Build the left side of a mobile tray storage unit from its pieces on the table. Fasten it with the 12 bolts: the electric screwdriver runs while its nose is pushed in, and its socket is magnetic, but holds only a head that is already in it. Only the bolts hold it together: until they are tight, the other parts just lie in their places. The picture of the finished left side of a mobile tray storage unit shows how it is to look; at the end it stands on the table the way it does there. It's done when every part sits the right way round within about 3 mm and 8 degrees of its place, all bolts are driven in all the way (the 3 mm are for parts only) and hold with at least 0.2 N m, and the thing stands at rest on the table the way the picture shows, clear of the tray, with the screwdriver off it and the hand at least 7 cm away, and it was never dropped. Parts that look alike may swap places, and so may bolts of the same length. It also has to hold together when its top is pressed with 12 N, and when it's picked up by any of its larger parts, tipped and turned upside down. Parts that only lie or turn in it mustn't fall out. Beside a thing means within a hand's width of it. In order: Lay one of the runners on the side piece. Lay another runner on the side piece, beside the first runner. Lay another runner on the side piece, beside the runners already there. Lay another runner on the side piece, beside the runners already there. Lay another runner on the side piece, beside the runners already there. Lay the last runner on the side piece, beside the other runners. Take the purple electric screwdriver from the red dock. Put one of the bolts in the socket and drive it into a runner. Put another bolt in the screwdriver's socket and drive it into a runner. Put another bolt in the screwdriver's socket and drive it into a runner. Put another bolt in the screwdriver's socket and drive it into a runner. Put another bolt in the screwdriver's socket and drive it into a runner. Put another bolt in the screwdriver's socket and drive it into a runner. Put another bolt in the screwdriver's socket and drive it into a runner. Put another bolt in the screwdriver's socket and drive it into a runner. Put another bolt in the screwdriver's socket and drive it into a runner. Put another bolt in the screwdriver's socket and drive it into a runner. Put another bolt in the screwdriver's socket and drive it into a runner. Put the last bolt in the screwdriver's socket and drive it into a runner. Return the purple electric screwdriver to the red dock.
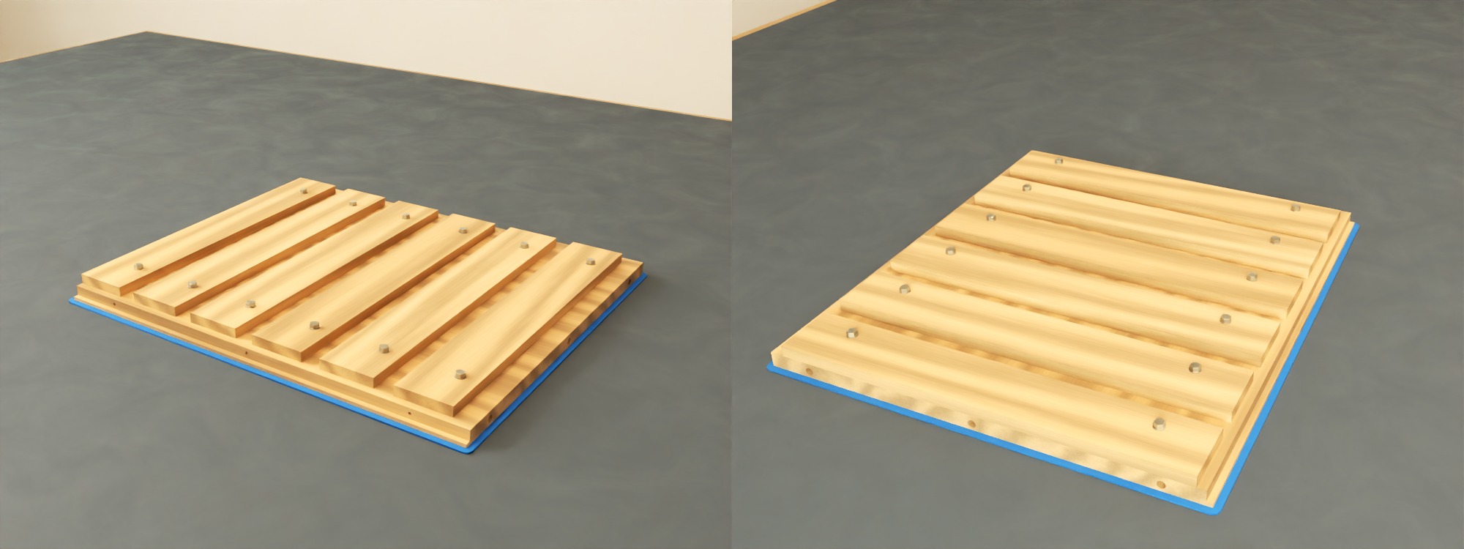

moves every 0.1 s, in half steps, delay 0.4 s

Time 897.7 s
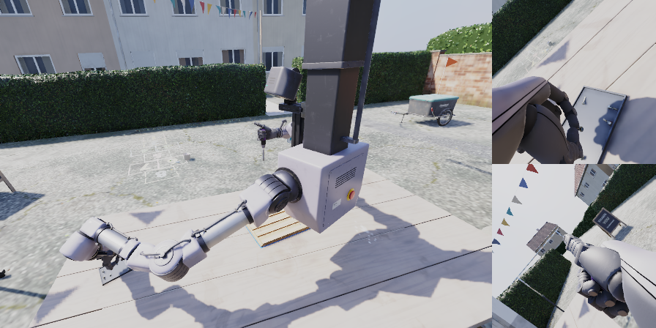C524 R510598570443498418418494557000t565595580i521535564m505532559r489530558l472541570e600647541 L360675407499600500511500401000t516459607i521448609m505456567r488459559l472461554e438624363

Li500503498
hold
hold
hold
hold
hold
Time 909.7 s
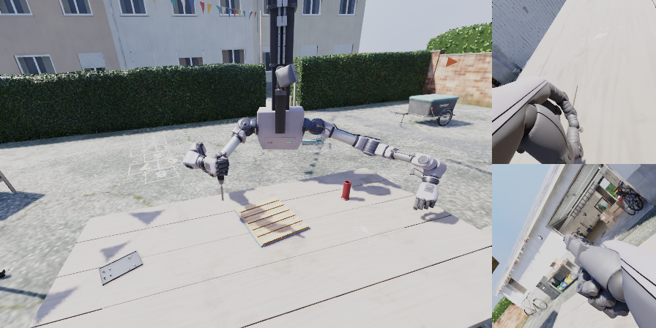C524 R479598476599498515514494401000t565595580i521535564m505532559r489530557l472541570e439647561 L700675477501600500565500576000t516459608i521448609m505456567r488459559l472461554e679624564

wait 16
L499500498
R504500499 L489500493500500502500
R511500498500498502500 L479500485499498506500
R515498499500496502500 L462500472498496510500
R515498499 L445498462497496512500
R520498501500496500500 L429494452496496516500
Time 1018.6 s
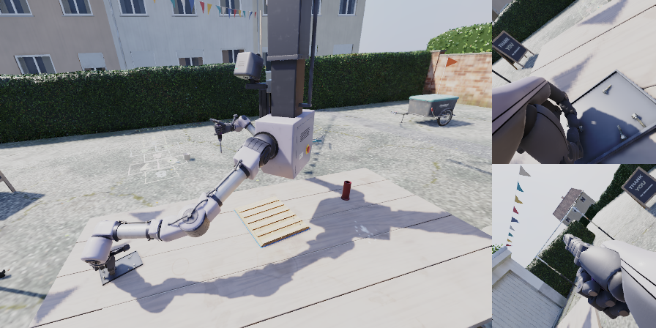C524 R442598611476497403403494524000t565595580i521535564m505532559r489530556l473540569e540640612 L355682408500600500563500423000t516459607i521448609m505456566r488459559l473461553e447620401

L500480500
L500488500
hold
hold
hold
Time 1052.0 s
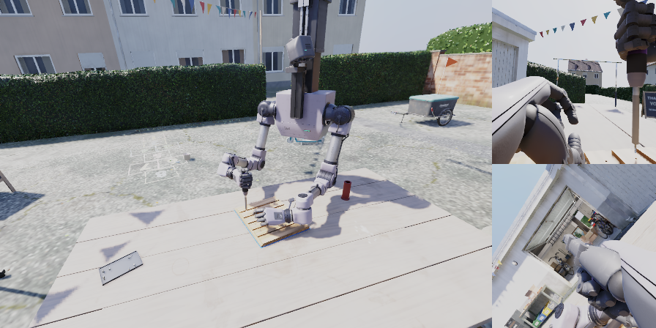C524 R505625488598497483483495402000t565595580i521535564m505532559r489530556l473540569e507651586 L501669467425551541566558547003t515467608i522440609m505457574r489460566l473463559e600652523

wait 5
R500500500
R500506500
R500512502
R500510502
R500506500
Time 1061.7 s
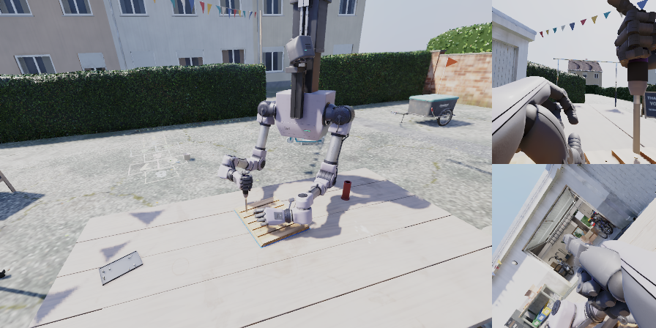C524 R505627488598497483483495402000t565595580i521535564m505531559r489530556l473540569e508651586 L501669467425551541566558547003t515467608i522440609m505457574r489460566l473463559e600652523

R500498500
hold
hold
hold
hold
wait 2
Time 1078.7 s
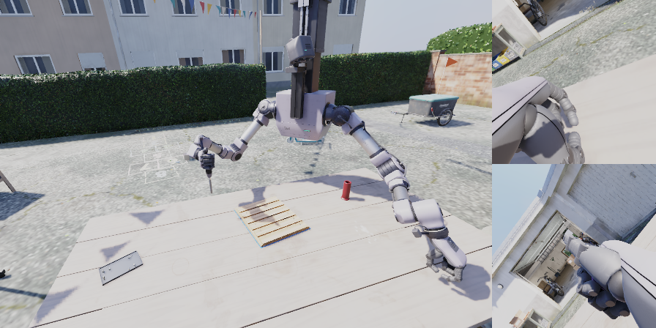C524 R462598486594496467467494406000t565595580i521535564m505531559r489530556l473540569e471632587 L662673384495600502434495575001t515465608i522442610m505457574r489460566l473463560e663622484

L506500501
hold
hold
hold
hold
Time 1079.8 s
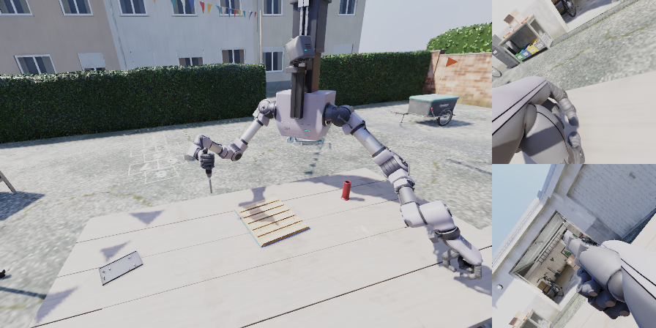C524 R460598488594496465465494407000t565595580i521535564m505531559r489530556l473540569e471632588 L666674382500600500427500569001t515465608i522442610m505457574r489460566l473463560e662620481

B527510426
B527510425
B526509428
B524508433
B520507444
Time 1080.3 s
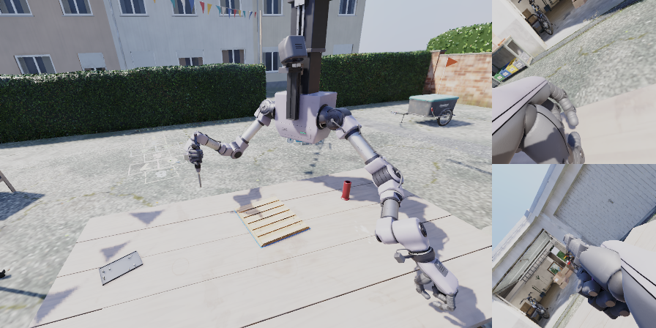C524 R439598504583496445445494417000t565595580i521535564m505531559r489530556l473540569e472632600 L617674356500600500444500583001t515465608i522442610m505457574r489460566l473463560e635621453

B516506455
B510504471
B505502486
B502502491
L502500500 B504505483
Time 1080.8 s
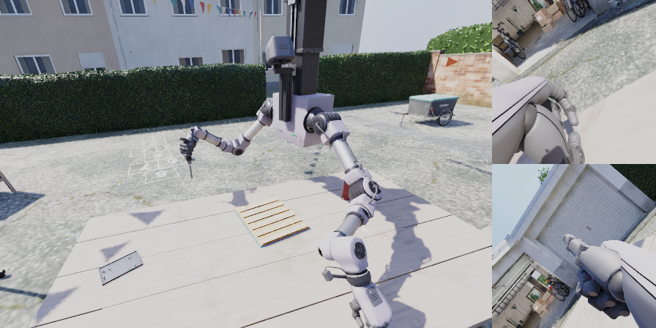C524 R422598526568496427427494432000t565595580i521535564m505532559r489530556l473540569e476632611 L560674340500600500465500594001t515465608i522442610m505457574r489460566l473463560e602621432

B508510467
B512515451
B515518439
B518520430
B519521427
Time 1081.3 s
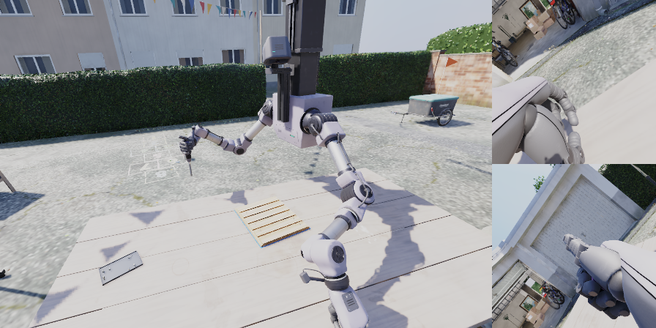C524 R420598534562496422422494438000t565595580i521535564m505532559r489530556l473540569e479632614 L543674338500600500472500596001t515465608i522442610m505457574r489460566l473463560e592620426

B519522424
B518521426
B517519432
B515516442
B512513453
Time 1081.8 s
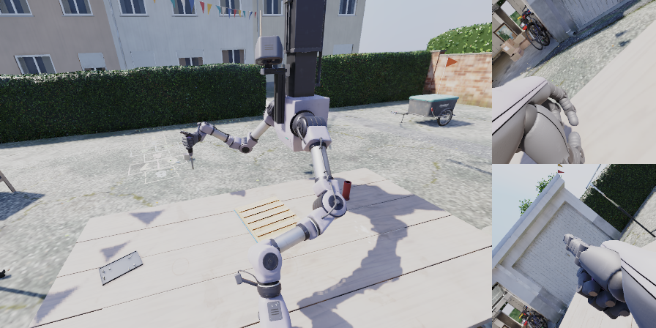C524 R415598555543496410410494457000t565595580i521535564m505532559r489530556l473540569e493632620 L491674336500600500495500600001t515465608i522442610m505457574r489460566l473463560e556621411

B508509467
B503505484
B501503491
B501506484
B502512469
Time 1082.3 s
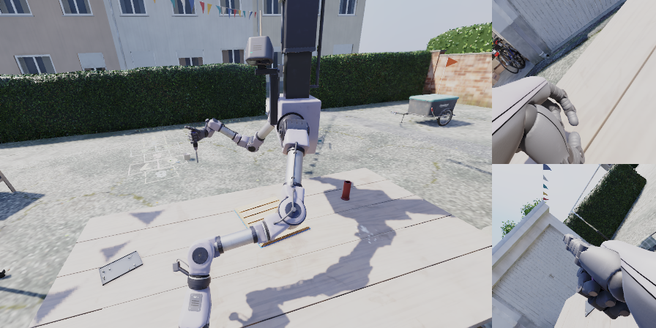C524 R415598575524496403403494476000t565595580i521535564m505532559r489530556l473540569e504632623 L447673345500600500515500599001t515465608i522442610m505457574r489460566l473463560e526621406

B503518454
B505522441
B506526431
B507528426
B507529423
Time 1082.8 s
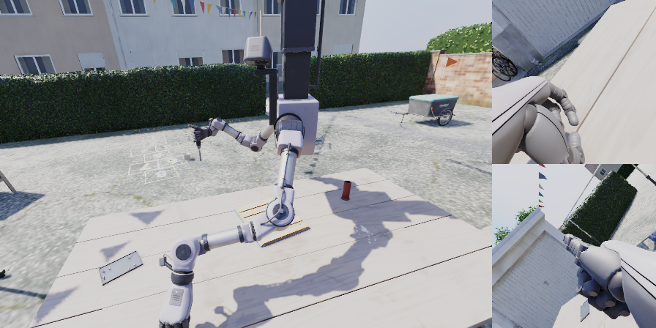C524 R419598582516496401401494484000t565595580i521535564m505532559r489530556l473540569e512632623 L431674351500600500523500597001t515465608i522442610m505457574r489460566l473463560e514620404

B506527426
B505525431
B505522440
B504518451
B503513466
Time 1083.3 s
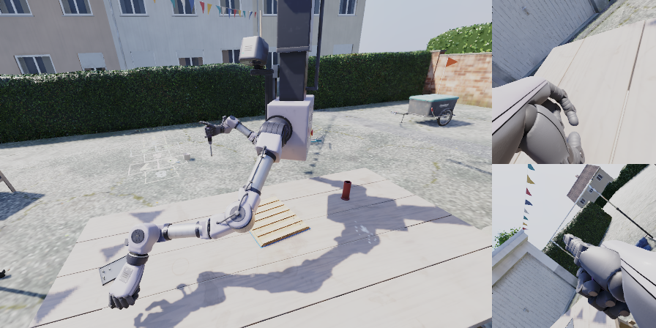C524 R433598601490496401401494510000t565595580i521535564m505532559r489530556l473540569e533632617 L384673375500600500548500588001t515465608i522442610m505457574r489460566l473463560e479621405

B501507481
hold
hold
hold
hold
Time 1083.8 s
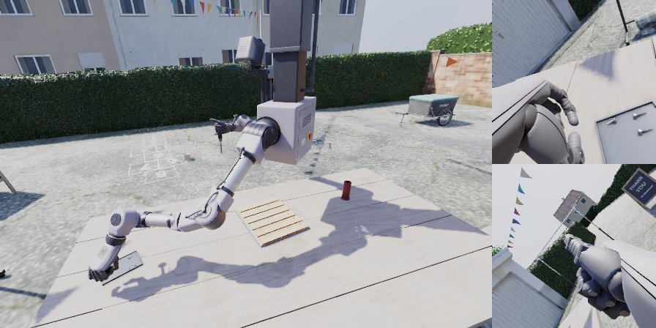C524 R443598611474496403404494526000t565595580i521535564m505532559r489530556l473540569e545632611 L360673395500600500561500579001t515465608i522442610m505457574r489460566l473463560e458621410

hold
hold
hold
hold
hold
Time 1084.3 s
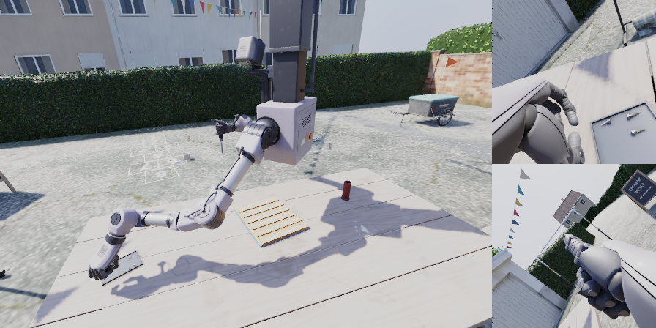C524 R444598611475496403404494526000t565595580i521535564m505532559r489530556l473540569e545632611 L360674395500600500561500579001t515465608i522442610m505457574r489460566l473463560e458620410

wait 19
L495504503
L486510507
L474518512
L465524518500502500500
L465530518
L469530517
L479526511
L488518505
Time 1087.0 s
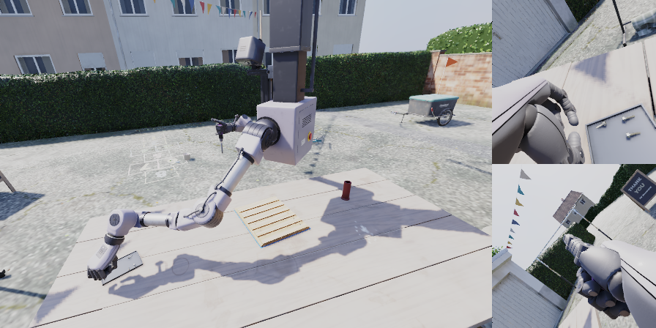C524 R444598611475496403404494526000t565595580i521535564m505532559r489530556l473540569e545632611 L357676397500600500561500579001t515465608i522442610m505457574r489460566l473463560e454623418

hold
L500502500
hold
hold
hold
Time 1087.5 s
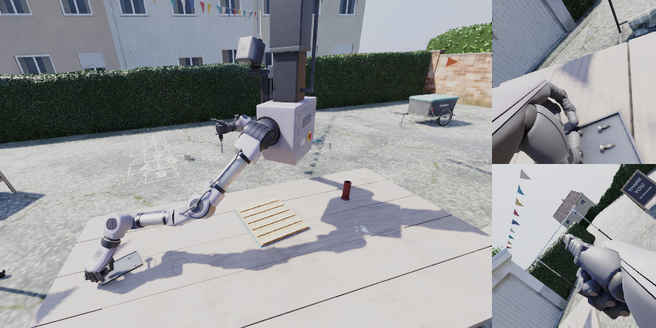C524 R444598611475496403404494526000t565595580i521535564m505532559r489530556l473540569e545632611 L351682400500600500562500579001t515465608i522442610m505457574r489460566l473463560e448624428

hold
L500504500
L500506500
L502506500
L502504500
L502504500
L500506500
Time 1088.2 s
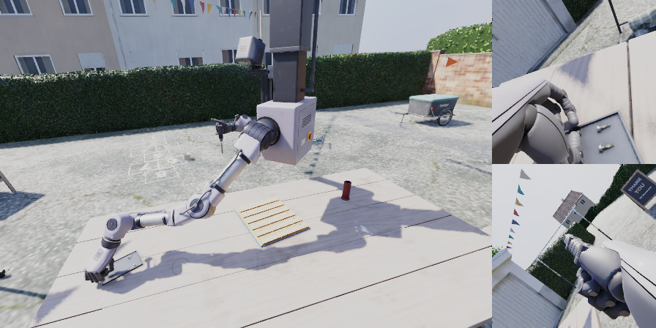C524 R444598611475496403404494526000t565595580i521535564m505532559r489530556l473540569e545632611 L351683400500600500561500579001t515465608i522442610m505457574r489460566l473463560e448625428

L500506502
L501506502
L501500502i500499501
hold
Li500499501
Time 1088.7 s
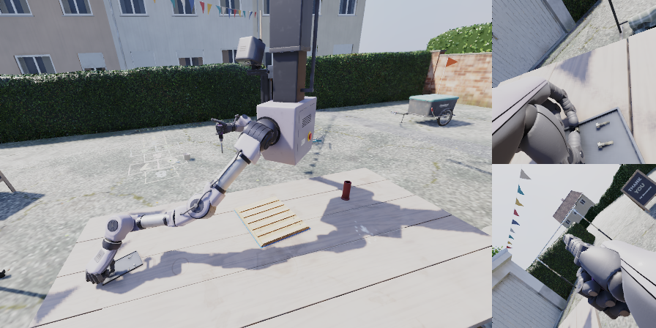C524 R444598611475496403404494526000t565595580i521535564m505532559r489530556l473540569e545632611 L351684400500600500561500579000t515465608i522443609m505457574r489460566l473463560e448625429

L500500500
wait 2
L501500502500504500500
L503500503500508500500
L507500506500514500500
L509500506500520500500
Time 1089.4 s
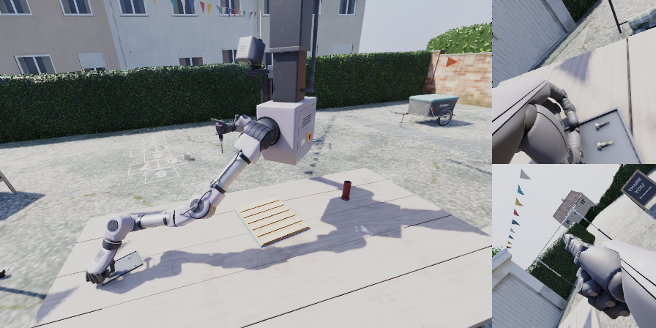C524 R444598611475496403404494526000t565595580i521535564m505532559r489530556l473540569e545632611 L351684400500600500561500579001t515465608i522442610m505457574r489460566l473463560e448625428

L511500507500526500500
L511500505500530500500
L512500503500532500500
L512500501500530500500
L510502500502524500500
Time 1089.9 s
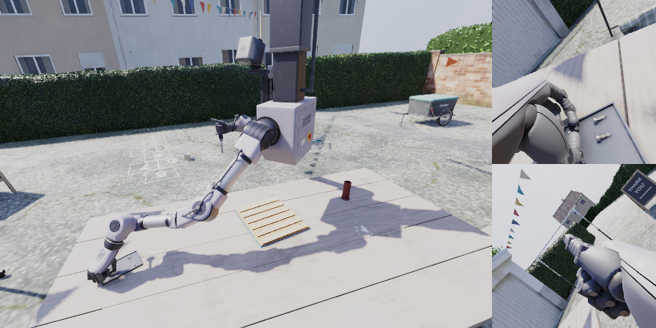C524 R444598611475496403404494526000t565595580i521535564m505532559r489530556l473540569e545632611 L353684401500600500570500571001t515465608i522442610m505457574r489460566l473463560e453626422

L506500499502516500500
L502496500502512500500
L499488498500512500500
L497480495500512500500
L498472493500512498500
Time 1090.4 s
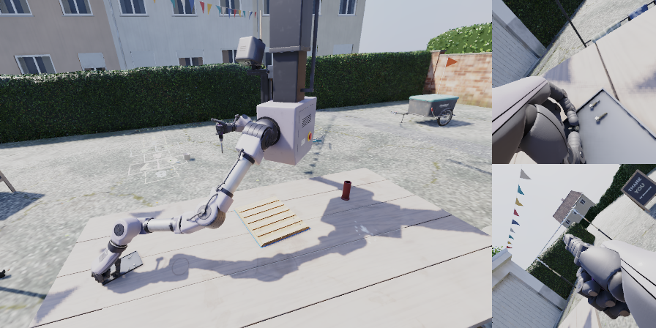C524 R444598611475496403404494526000t565595580i521535564m505532559r489530556l473540569e545632611 L356684402500600500586500550001t515465608i522442610m505457574r489460566l473463560e459624413

L506468483500512500500
L524468469500512500500
L530476468
L519488482502504499500
hold
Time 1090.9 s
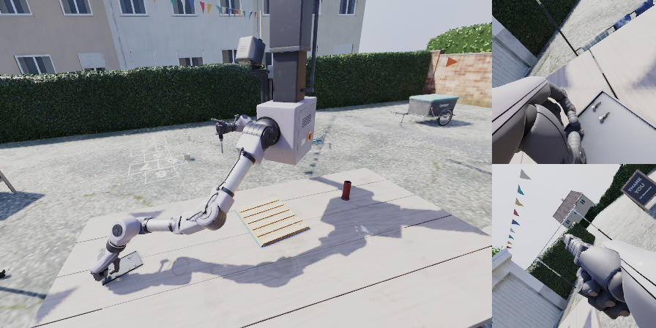C524 R444598611475496403404494526000t565595580i521535564m505532559r489530556l473540569e545632611 L356679401500600500591500542001t515465608i522442610m505457574r489460566l473463560e460619407

hold
L500500500500500500500
L500500498
hold
hold
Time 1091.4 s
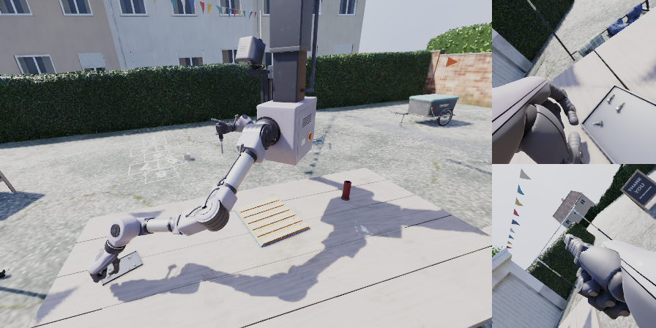C524 R444598612474496403404494526000t565595580i521535564m505532559r489530556l473540569e545632611 L360676396500600500593500537001t515465608i522442610m505457574r489460566l473463560e463611398

hold
hold
hold
hold
hold
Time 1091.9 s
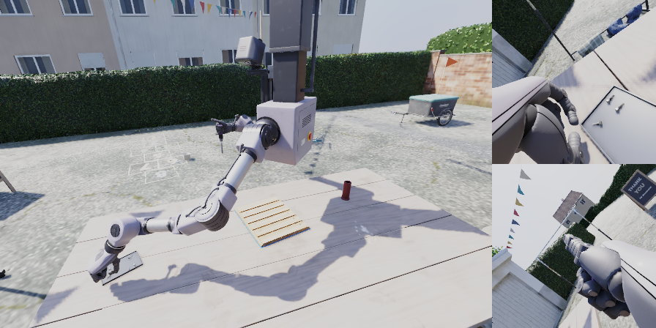C524 R444598611475496403404494526000t565595580i521535564m505532559r489530556l473540569e545632611 L360676396500600500593500537001t515465608i522442610m505457574r489460566l473463560e463611398

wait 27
L498500501500502500500t500498500i500502499
L490508506500508500500t500495500i499506499
L483516512500512500500
L477522517500516500500t500496500i499505500
L477520517498516501500t500497500i500504500
L485522511498510501500t500497500
L495522503t500499499i500502499r500500499
L500520500t501496497i500504497m500500498r500500498l500500498
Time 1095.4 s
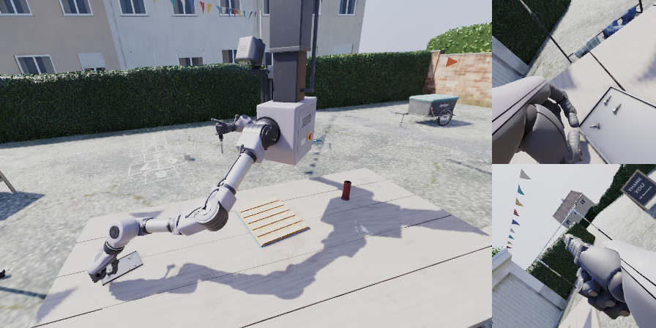C524 R444598611475496403404494526000t565595580i521535564m505532559r489530556l473540569e545632611 L357678398500600500595500530000t515460608i521447609m505457574r489460566l473463560e461616403

L500514500t501493496i499507496m500500497r500500497l500500497
L498508500m500500497r500500497
L500504500m500500497r500500497l500500498
L501502504m500500497r500500497l500500498
L500502508m500500497r500500497l500500498
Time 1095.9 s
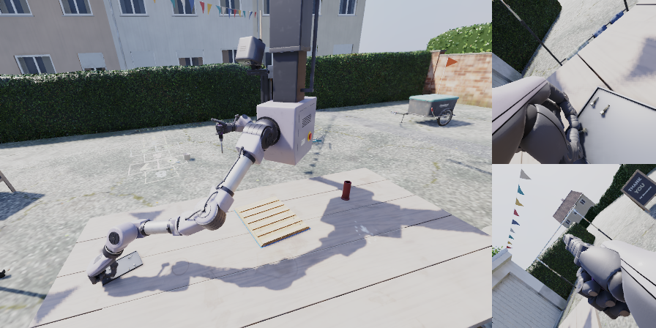C524 R444598611475496403404494526000t565595580i521535564m505532559r489530556l473540569e545632611 L355683399500600499597500526000t515459608i521450609m505456572r489460565l473462558e459620408

L499500512m500500497r500500497l500500498
L501500515m500500497r500499497l500499498
L501500513m500500497r500499497l500499498
L502500509l500500498
Lt502497498i500502498m500500501r500500501l500501500
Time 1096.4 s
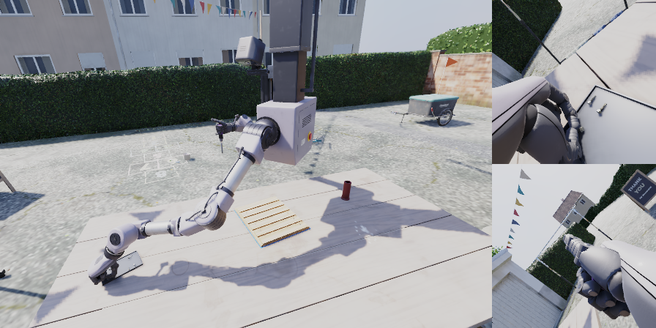C524 R444598611475496403404494526000t565595580i521535564m505532559r489530556l473540569e545632611 L355684400500600499597501526000t514459608i521451609m505456568r489460560l473462555e459621409

L500502502t501502500i500496500m500500506r500501506l500501504
Lt501506501i501492501m500500509l500500506
Lm500500506r500501506l500500506
Lm500500504r500500504
Lm500500501
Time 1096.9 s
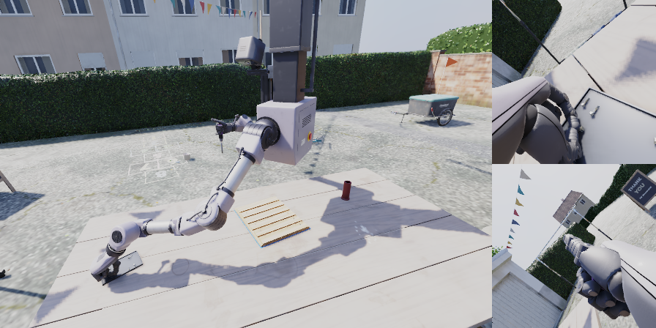C524 R444598611475496403404494526000t565595580i521535564m505532559r489530556l473540569e545632611 L355684402500600499597500526000t515459608i521450609m505456566r488459558l473462553e460621409

hold
hold
hold
L500502500
hold
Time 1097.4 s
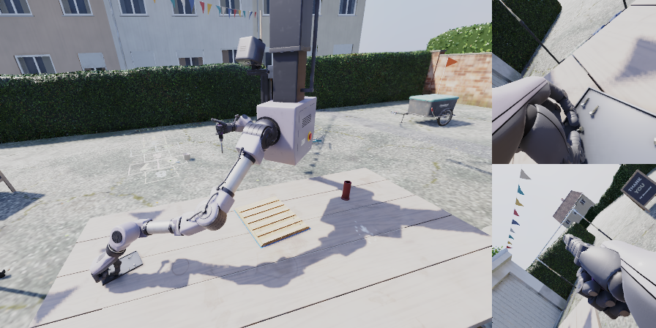C524 R444598611475496403404494526000t565595580i521535564m505532559r489530556l473540569e545632611 L355684402500600499597500526000t515465609i522442610m505457574r489460566l473463560e460621410

L500504500
hold
hold
hold
hold
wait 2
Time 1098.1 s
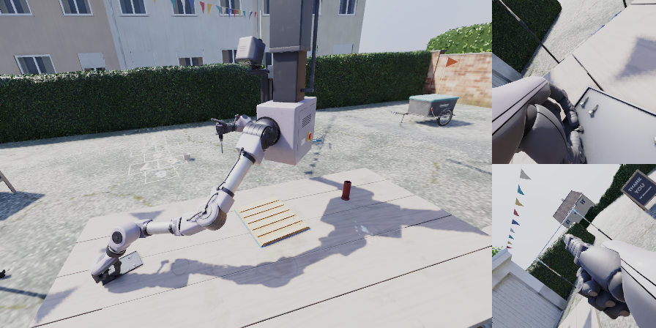C524 R444598611475496403404494526000t565595580i521535564m505532559r489530556l473540569e545632611 L355685402500600499597501526000t515464608i522443610m505457574r489460566l473463560e460622410

hold
L500502500
L500504500
L500508502
hold
Lt500501500
hold
L502508500
Lt500501501i500498501
Lt500499501i500500501
L504506501t500498500i500501500l500500499
Lt501496499i500504499m500500497r500500498l500500498
Lt501494498i500506497r500500497l500500497
Lm500500497
Lt500496499i500503499m500500497r500500497l500500498
Li500503499m500500497r500500497l500500498
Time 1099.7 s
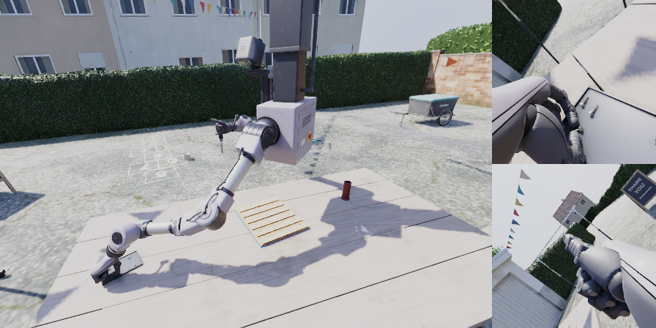C524 R444598611475496403404494526000t565595580i521535564m505532559r489530556l473540569e545632611 L355685402499600499597501525000t516464607i522444609m505457574r489460566l473463559e460622410

Lm500500497l500500498
L500506500m500500497r500500497l500500498
Lm500500497l500499498
Lt501498500i500502499m500500497r500499497l500499498
Li500502500m500500497l500499498
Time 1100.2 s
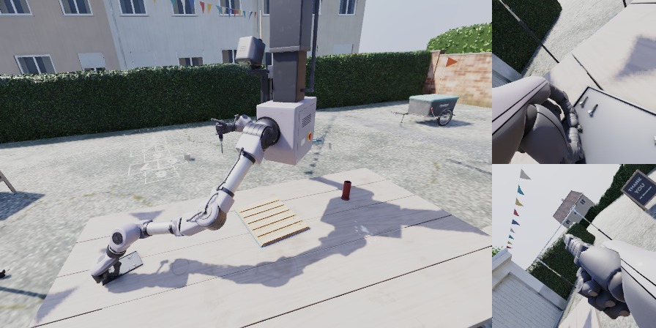C524 R444598611475496403404494526000t565595580i521535564m505532559r489530556l473540569e545632611 L355685402499600499597501525000t516460606i521448608m505457569r489460561l473463556e460622410

Lt501497500i500503499m500499498
Lt501496499i500504498r500499499l500499499
Lm500499499l500499499
Lr500499499
L504504501r500499499l500499499
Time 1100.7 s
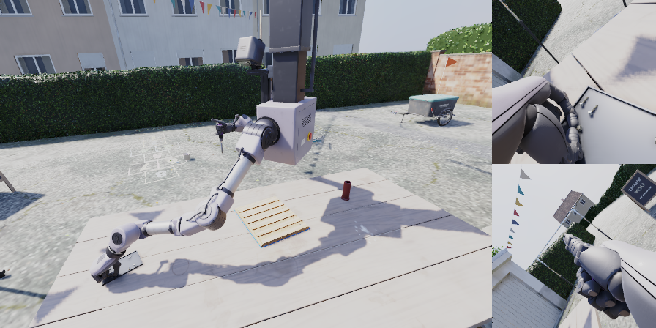C524 R444598611475496403404494526000t565595580i521535564m505532559r489530556l473540569e545632611 L355685402499600499597501525000t515460606i521448608m505456564r488459557l473462552e460622410

L504500501
L502496500
L500492502t501499500i500502499m500500501r500500501
L500490502m500500502r500501502l500501502
L500486500m500501503r500501503
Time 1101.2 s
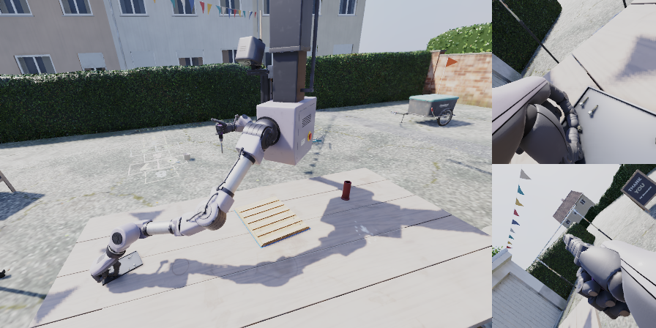C524 R444598611475496403404494526000t565595580i521535564m505532559r489530556l473540569e545632611 L355685402499600499597501525000t515460606i521448608m505455563r488457556l472460551e460622410

L500482500t501498500i500503499l500501502
L498476500
L498472500m500500501r500500501l500500501
L500474500i500503498
L500474500t501497499
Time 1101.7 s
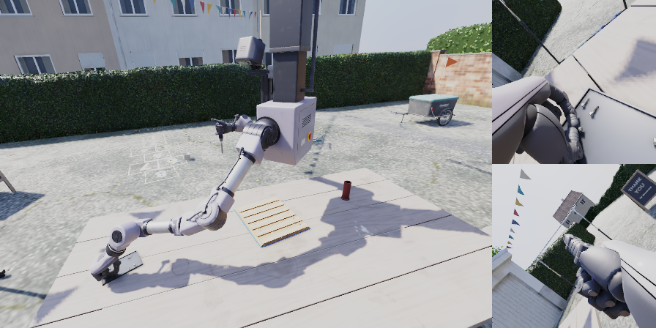C524 R444598611475496403404494526000t565595580i521535564m505532559r489530556l473540569e545632611 L355683402500600499597500526000t516459607i521448608m505456565r488458558l472461553e460620408

L500480500
L500484500i500504498
hold
hold
hold
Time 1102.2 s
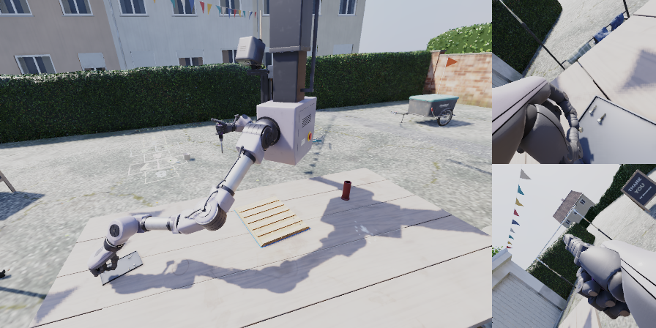C524 R444598611475496403404494526000t565595580i521535564m505532559r489530556l473540569e545632611 L355676402499600499597501526000t515459607i521448609m505456567r488458559l473461554e460616404

hold
hold
hold
hold
hold
